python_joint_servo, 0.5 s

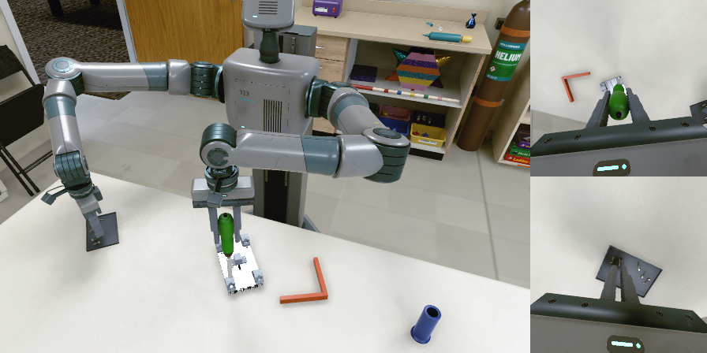R joints 107 55 -124 104 -85 69 77, 580 -381 35, 0 -1 -100, -53 -85 1, 10. L joints 103 26 -88 93 -78 97 -87, 619 97 239, 0 0 -100, 43 -90 0, 36. Torso joints 602. Base. Camera 1135 379 889, -73 -27 -63, -35 94 1
right.servo_j([1.868, 0.964, -2.167, 1.810, -1.488, 1.198, 1.337])
right.gripper.move(0.010)
left.servo_j([1.801, 0.449, -1.529, 1.617, -1.359, 1.695, -1.512])
left.gripper.move(0.036)
torso.move(0.602)
base.move(0.000, 0.000, 0.000)

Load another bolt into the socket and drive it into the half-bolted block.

right.servo_j([1.851, 0.958, -2.167, 1.781, -1.486, 1.188, 1.325])
left.servo_j([1.802, 0.449, -1.528, 1.617, -1.358, 1.695, -1.512])
left.gripper.move(0.026)
